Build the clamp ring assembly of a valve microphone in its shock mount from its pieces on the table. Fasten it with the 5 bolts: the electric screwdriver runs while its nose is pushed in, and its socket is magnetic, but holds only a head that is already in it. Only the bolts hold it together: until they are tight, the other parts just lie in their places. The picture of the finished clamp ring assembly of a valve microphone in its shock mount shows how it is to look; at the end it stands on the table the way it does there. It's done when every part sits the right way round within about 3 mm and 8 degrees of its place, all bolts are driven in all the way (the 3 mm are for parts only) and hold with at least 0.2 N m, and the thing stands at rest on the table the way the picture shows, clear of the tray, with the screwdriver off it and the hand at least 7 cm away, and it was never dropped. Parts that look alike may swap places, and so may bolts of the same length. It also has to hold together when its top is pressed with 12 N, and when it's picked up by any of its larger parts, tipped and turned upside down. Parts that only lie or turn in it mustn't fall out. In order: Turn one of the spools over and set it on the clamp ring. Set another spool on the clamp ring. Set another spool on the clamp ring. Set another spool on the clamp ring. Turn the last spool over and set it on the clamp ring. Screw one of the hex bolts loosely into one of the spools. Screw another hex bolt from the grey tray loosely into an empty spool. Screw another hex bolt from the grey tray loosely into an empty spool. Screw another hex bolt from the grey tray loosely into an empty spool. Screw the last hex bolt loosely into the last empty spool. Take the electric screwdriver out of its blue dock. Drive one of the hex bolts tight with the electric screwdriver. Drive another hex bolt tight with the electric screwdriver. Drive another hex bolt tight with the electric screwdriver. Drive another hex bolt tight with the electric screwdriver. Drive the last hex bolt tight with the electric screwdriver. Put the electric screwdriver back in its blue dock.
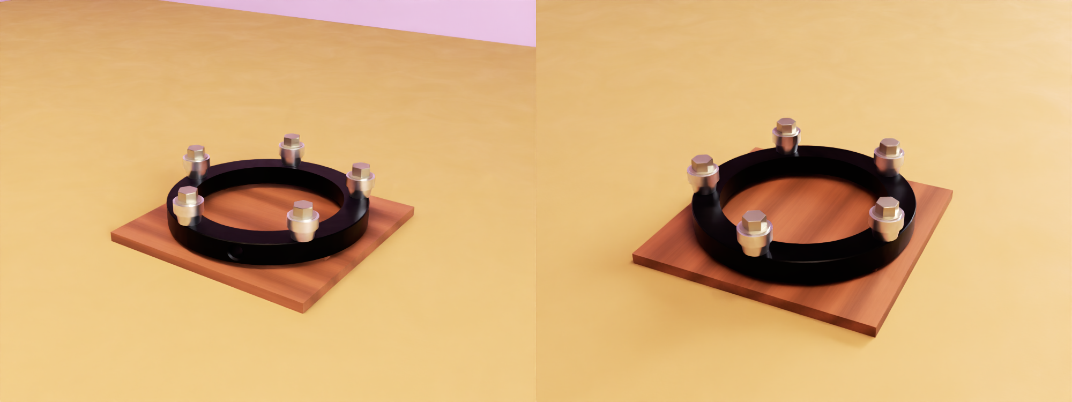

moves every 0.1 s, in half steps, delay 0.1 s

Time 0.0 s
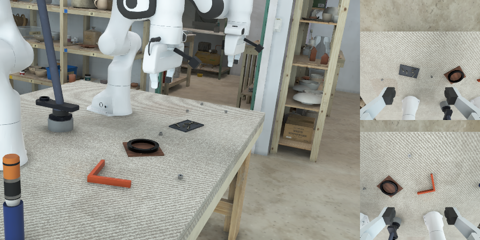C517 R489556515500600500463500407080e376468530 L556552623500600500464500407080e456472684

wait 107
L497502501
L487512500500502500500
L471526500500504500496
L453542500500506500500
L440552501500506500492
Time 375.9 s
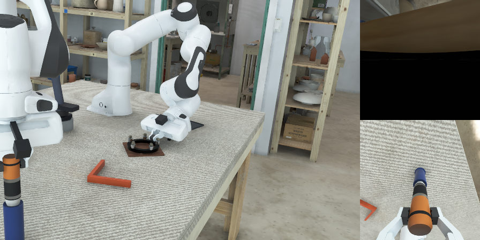C517 R419586424500600500419500442032e375470512 L481625589445542428579500439000e510521702

R500474500
R501450498
R501430498
R499420497
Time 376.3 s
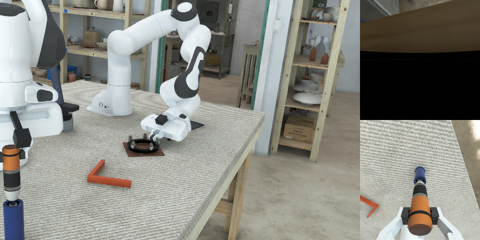C517 R419579424500600500419500442032e368469512 L481625589445542428579500439000e510521702

R498418499e427504510
R500418500
R500418500
R506422511500498500500
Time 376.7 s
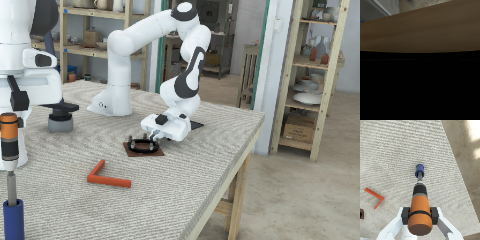C517 R419562424500600500418500442032e353470514 L481625589445542428579500439000e510521702

R513426528500492500500
R526446554502484501500
R539478578502478501500
R544502594502474501500e458512509
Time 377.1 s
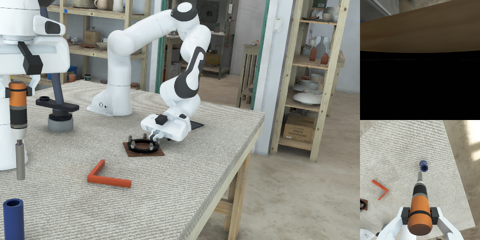C517 R422549432500600500423500436032e344471518 L481625589445542428579500439000e510521702

R545506598501472498500 L502510501
R545506598501472498500
R545508598502472501500
R545510598502472501500 L501508503
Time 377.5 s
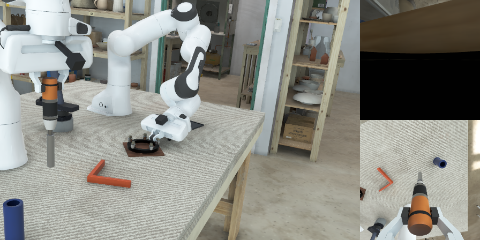C517 R431551452500600499437500422032e336474520 L481625589445542428579500439000e510521702

R545508596503472499500
R545506596501472498500e490506489
R547506597501472498500 L500508500
R547506597502474501500
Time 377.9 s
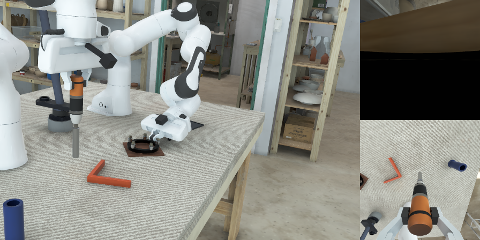C517 R440553473500600499454500411032e333475520 L482625589445542428579500439000e510521702

R545508596502474501500
R545508598502472501500
R545510598503472499500e522494482
R545510596501472498500
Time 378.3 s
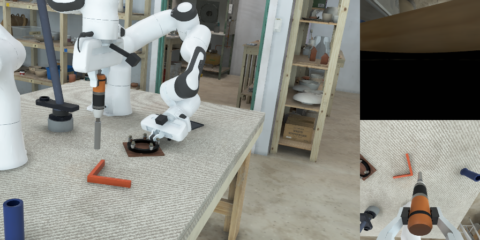C517 R450555493500600500473500404032e335475518 L481625589445542428579500439000e510521702

R545508596501472498500
R545508596500472500500
R546508599502472501500
R546508599502472501500
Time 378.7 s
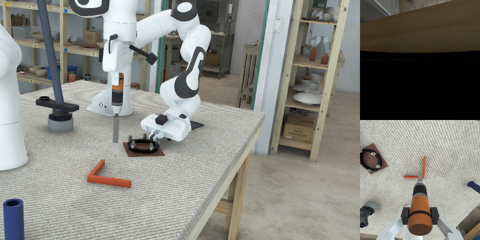C517 R459557513500600499493499400032e342472516 L481625589445542428579500439000e510521702

R546508599501474498500e558486503
R546508599501474498500
R546508599502472501500
R546508599502472501500
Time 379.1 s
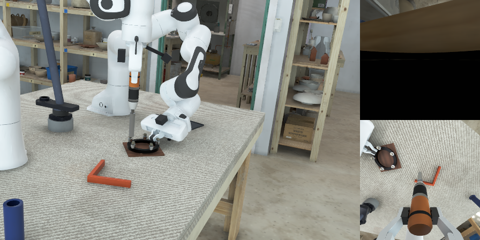C517 R469558534500600500513500401032e354469517 L481625589445542428579500439000e510521702

R545508596501472498500
R545508596501472498500
R546510599500474500500
R546510599500474500500
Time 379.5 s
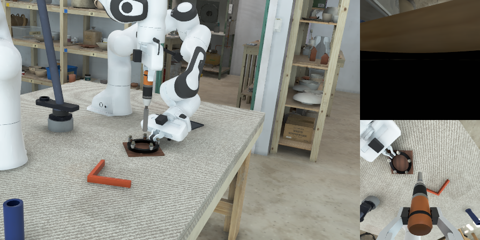C517 R478560555500600500533500406032e368468524 L481625589445542428579500439000e510521702

R545508596501472498500
R542512590503474499500
R536520583503478499500
R524532566501484498500
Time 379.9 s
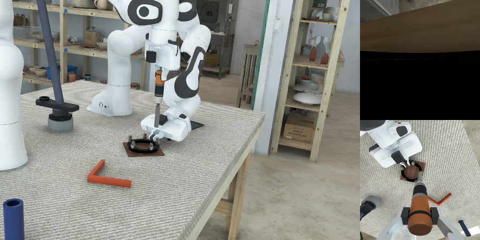C517 R487563575499600500550501414032e381469534 L481625589445542428579500439000e510521702

R509540542501492498500
R500544520
R497540512
R497528507500500500500
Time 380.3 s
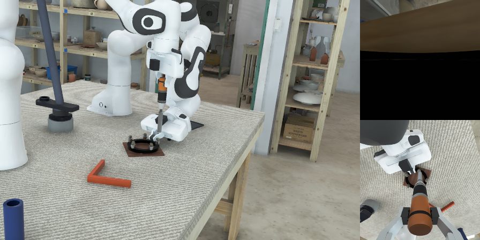C517 R488571583500600501555501416032e388471540 L481625589445542428579500439000e510521702

R496512503
hold
hold
hold
hold
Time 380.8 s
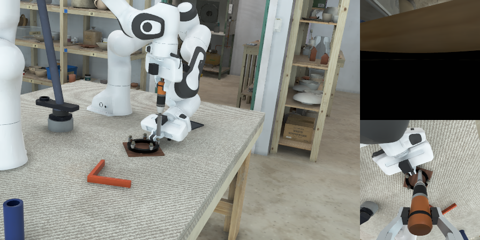C517 R488574583500600500555500416032e389471541 L481625589445542428579500439000e510521702

hold
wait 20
R500502500
R503506499
R501512498
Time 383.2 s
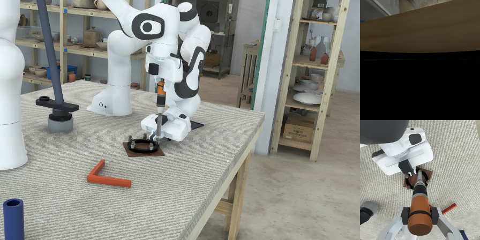C517 R488574583500600500555500416032e389471541 L481625589445542428579500439000e510521702

R500512500
R498510499
R498510499
R496512498
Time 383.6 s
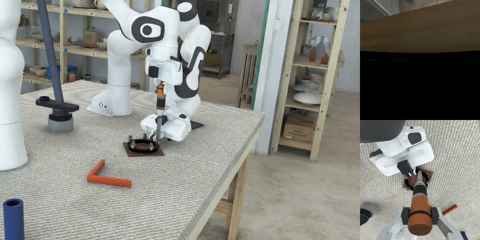C517 R488577583500600500555501416032e390471542 L481625589445542428579500439000e510521702

R496512498
R498510499
R498510499
R497512501
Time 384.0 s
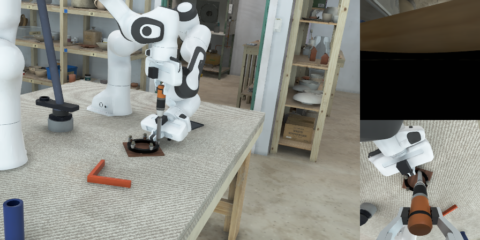C517 R488577583500600500555500416032e390471542 L481625589445542428579500439000e510521702

hold
hold
R495512497
hold
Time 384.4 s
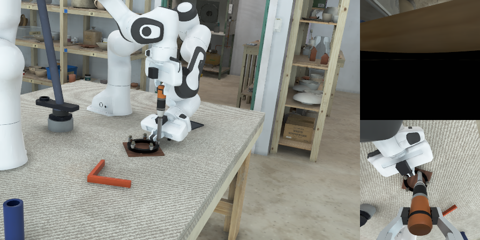C517 R488577583501600499555499416032e390471542 L481625589445542428579500439000e510521702

hold
R497512501
hold
hold
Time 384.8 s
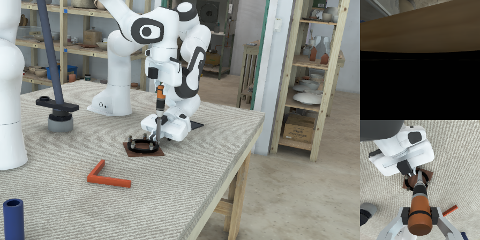C517 R487578583500600501555501416032e390472542 L481625589445542428579500439000e510521702

hold
hold
hold
R498510499
R498512499
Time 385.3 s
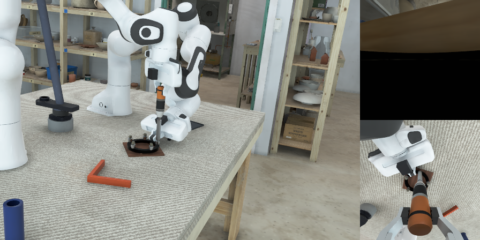C517 R487578583500600501555500416032e390472542 L481625589445542428579500439000e510521702

R499512497
R499512497
hold
R498512499
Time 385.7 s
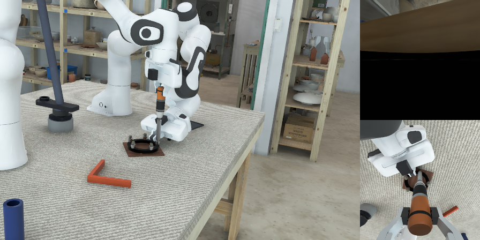C517 R487579583500600501555501416032e391472542 L481625589445542428579500439000e510521702

R498514499
hold
hold
hold
